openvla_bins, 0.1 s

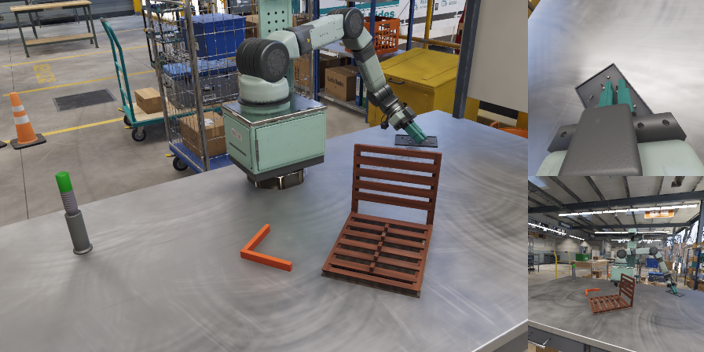R 568 -137 1635, 61 76 -23, -68 35 -64, 11. Camera 656, -6 -89 -44

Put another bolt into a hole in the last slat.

128 128 128 128 128 128 18
